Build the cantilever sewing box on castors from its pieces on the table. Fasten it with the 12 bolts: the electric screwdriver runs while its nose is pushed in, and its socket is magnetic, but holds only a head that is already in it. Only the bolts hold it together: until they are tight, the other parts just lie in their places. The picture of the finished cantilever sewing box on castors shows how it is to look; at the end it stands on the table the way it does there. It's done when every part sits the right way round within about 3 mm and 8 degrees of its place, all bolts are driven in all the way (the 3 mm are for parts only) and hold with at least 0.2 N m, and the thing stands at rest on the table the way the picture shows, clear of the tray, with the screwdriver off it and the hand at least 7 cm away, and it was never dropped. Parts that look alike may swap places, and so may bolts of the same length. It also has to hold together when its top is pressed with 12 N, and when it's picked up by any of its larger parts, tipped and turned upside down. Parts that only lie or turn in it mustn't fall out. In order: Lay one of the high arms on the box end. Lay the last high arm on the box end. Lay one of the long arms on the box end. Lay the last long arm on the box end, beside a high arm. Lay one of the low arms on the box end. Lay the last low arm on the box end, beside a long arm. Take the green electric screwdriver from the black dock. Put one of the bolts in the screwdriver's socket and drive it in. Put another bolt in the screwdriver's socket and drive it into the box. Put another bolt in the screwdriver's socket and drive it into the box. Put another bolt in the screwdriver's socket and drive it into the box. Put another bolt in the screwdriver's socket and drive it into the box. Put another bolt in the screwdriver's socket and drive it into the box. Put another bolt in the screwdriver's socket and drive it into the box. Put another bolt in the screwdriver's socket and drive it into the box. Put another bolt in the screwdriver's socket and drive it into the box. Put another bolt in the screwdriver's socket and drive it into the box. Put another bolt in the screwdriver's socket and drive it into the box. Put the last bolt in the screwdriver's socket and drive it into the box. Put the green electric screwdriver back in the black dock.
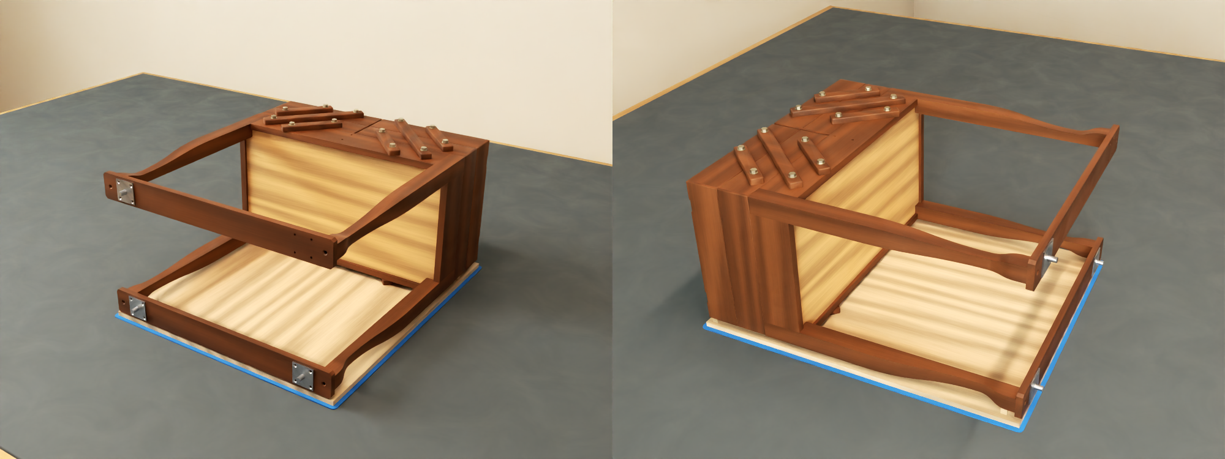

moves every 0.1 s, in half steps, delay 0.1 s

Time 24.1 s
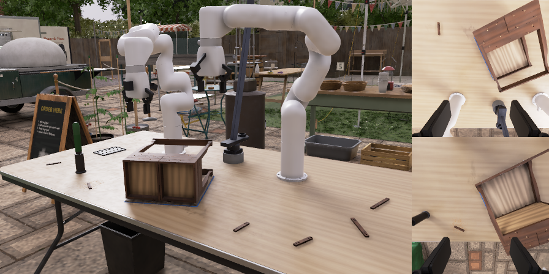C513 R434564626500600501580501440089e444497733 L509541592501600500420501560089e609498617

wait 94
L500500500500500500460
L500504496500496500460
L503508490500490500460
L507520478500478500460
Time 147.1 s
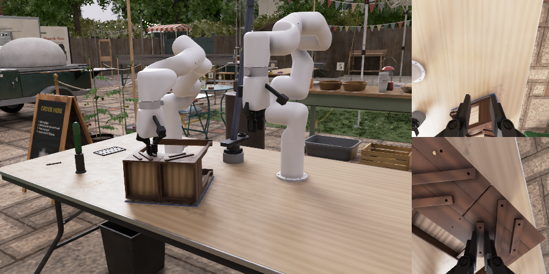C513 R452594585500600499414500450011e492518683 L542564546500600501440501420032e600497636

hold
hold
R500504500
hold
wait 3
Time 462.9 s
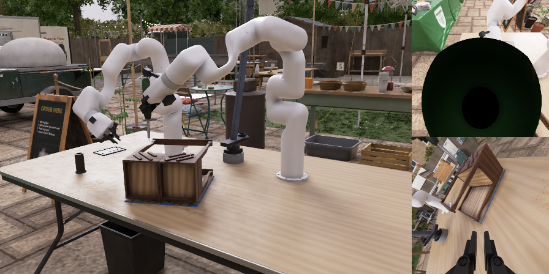C513 R400600661570548446434572478012e431501725 L450555594438564545560502580029e578497619

R466524602579550487500 L581500425500496498500
R466524602575554488500 L568504438500496500500
R468524604573558492500 L555518451
R466524602568562494500 L534526472
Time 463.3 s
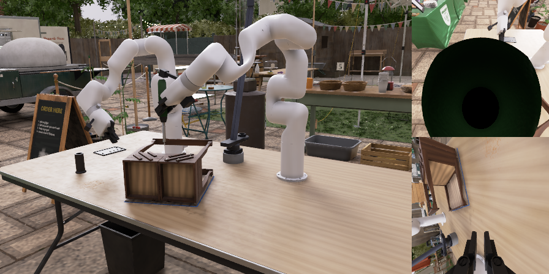C513 R393605683558568456446573542012e440498724 L466555579436564542556502583029e584496622

R466524602564566496500 L517530485
R466522602560568500500 L502522496
R466522602558572501500 L500512500500498498500
R464522602554574505500
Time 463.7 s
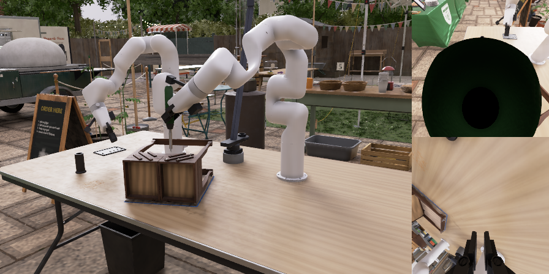C513 R387609704542584467481544588012e447496723 L471561575436564543556501583029e584496621

R464524606552578507500 L500498502500500500500
R466524600545574511500
R469524588537568510500
R476532567527554510500
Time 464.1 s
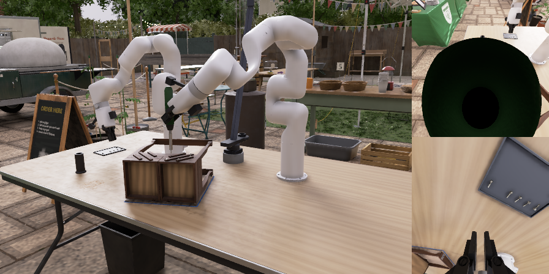C513 R379614725525595481532511594012e450496722 L471562575436564542556501583029e584496621

R483548545519536509500
R493556522512518505500
R496544506
R498528500502502502500
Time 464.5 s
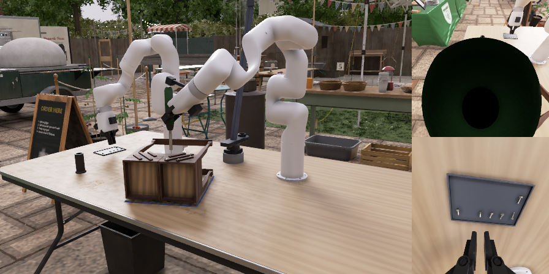C513 R376621734516598488556500583012e446496725 L471562575436564542556501583029e584496621

hold
hold
hold
hold
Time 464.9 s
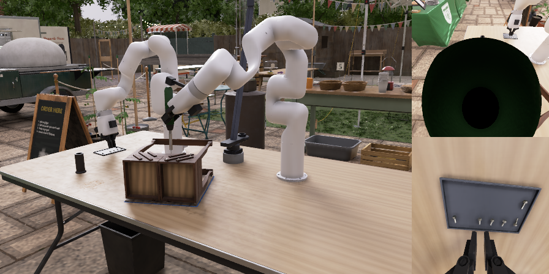C513 R376626735515598490558500581012e444497727 L471562575436564542556501583029e584496621

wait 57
L500502500
L498506500
L498510500
L500510502
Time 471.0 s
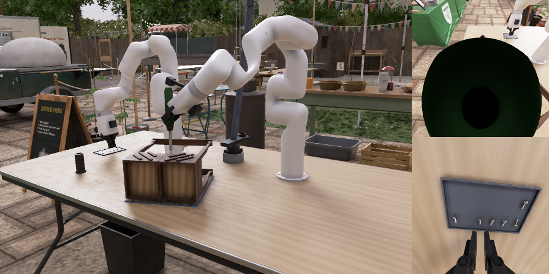C513 R376626735515598490558500582012e444497727 L471562575436564542556501583029e584496621

L500508500
L500508500
L500508500
L500510500
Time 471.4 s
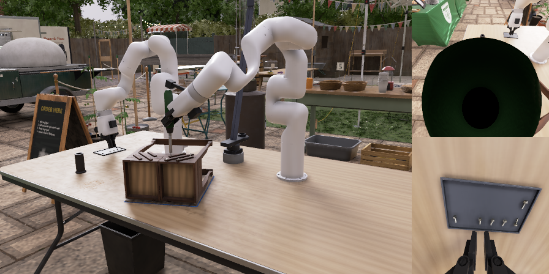C513 R376626735515598490558500582012e444497727 L471564575436564542556501583029e583496620

L500510500
L502510500
L502512500
hold
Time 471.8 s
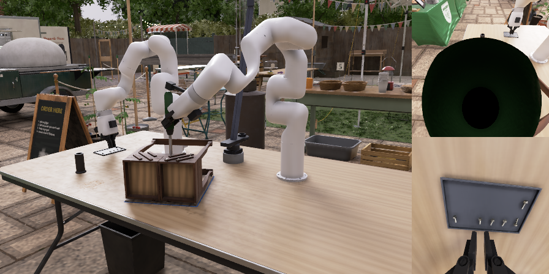C513 R376626735515598490558500582012e444497727 L471566575436564542556501583029e583496620

hold
L500510500
hold
hold
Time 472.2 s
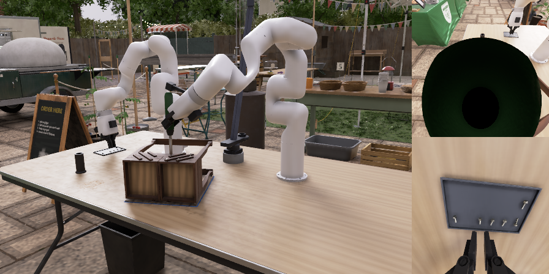C513 R376626735515598490558500582012e444497727 L471566575436564542556501583029e583496620

hold
L502510500
hold
hold
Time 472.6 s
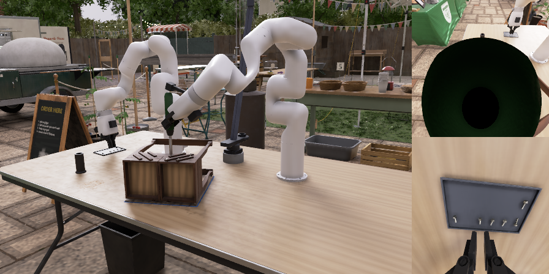C513 R376626735515598490558500582012e444497727 L471566575436564543556501583029e583496620

hold
hold
hold
L500510500
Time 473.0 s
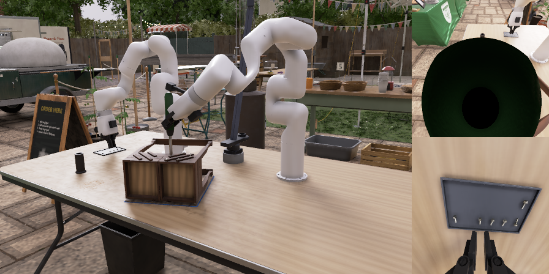C513 R376626735515598490558500582012e444497727 L471566575436564542556501583029e583496620

hold
hold
hold
hold
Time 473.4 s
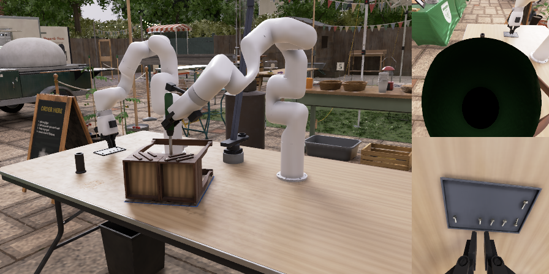C513 R376626735515598490558500582012e444497727 L471567575436564543556501583029e583496619

L500510502
hold
hold
hold
